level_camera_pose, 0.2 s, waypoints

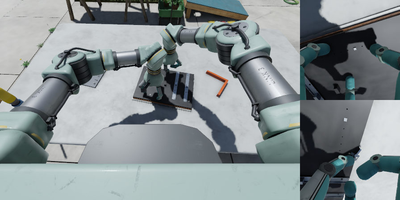R 107 570 559, 8 99 14, 51 -16 85, 10, tips 0 0 147, 17 10 108, -17 10 109. L 19 571 403, 1 100 0, -100 1 1, 76, tips 0 46 146, 40 -23 147, -40 -23 146. Base. Head 0 59. Camera 1369, 0 85 52, 100 0 0
R527642390508599514551484585010t500500500i500500500m500500500 L505643351501600500400501501076t500500500i500500500m500500500 B500500500 E500500

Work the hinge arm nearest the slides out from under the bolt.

R527644390508599514551484585011
